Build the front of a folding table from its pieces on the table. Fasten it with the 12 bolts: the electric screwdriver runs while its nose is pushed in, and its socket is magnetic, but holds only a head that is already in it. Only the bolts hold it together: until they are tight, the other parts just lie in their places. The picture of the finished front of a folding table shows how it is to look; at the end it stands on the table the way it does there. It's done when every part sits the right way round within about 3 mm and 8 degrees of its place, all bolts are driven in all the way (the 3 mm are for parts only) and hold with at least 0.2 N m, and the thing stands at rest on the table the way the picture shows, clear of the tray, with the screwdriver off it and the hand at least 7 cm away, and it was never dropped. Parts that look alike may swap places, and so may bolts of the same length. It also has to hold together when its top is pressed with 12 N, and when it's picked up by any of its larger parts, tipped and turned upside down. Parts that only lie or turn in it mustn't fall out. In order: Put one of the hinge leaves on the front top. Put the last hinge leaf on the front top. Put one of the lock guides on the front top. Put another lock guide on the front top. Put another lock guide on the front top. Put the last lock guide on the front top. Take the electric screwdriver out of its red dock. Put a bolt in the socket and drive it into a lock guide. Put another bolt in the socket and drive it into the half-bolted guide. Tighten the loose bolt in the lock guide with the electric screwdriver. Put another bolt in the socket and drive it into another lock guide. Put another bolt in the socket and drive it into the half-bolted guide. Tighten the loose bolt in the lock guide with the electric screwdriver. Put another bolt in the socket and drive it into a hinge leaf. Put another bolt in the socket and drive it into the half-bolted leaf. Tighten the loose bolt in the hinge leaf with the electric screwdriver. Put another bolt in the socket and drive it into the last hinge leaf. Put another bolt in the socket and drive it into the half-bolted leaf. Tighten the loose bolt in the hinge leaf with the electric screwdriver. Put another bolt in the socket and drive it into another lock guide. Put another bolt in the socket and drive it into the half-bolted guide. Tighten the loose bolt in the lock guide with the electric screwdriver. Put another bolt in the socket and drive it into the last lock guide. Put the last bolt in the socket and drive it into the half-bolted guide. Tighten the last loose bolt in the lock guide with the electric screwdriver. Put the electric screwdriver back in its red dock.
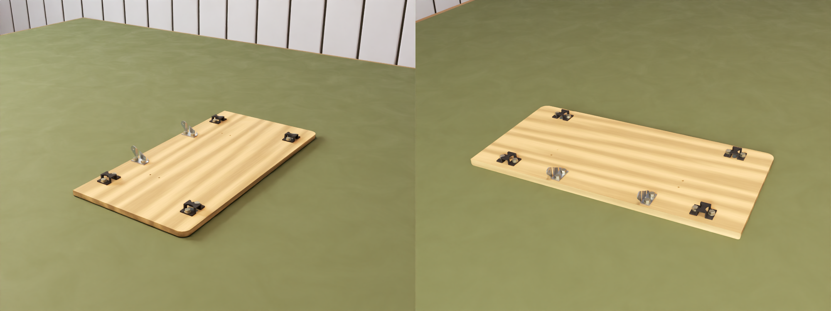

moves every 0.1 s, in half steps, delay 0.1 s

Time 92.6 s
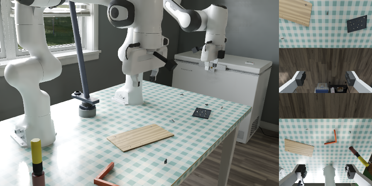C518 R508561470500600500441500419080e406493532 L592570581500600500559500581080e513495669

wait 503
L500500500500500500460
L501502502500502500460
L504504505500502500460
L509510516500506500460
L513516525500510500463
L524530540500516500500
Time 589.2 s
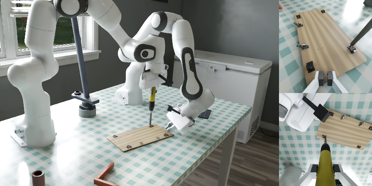C518 R523609586500600500441500419029e429501541 L544652573425563481476500597007e543522639

hold
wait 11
R501498502
R501498504497500500500
hold
hold
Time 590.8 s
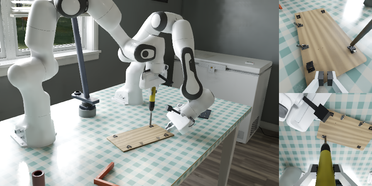C518 R523609587500600499441499419029e429501541 L544652573425563481476500597007e543522639

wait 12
R500500500
R500504500
R500508500
hold
hold
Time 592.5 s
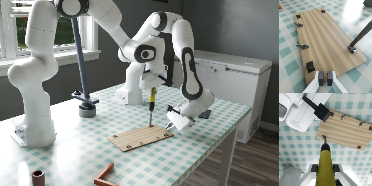C518 R523609587500600499441499419029e430501541 L544652573425563481476500597007e543522639

R500498500
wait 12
R500502500
R500504500
hold
hold
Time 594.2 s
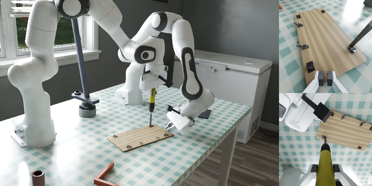C518 R523610587500600499441499419029e430501541 L544652573425563481476500597007e543522639

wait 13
L500504500
L500506500
L500508500
L500506500
L500506500
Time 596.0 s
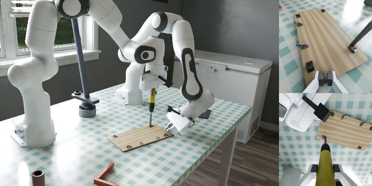C518 R523610587500600499441499419029e430501541 L544653573425563481476500597007e543523639

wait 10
R500502500
R500506500 L498508501
R500510500 L498510501
R500512500
R500512500
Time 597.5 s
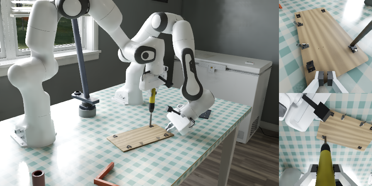C518 R523611587500600499441499419029e431501541 L544653573425563481476500597007e543523639

hold
R499510498
hold
hold
R500510500
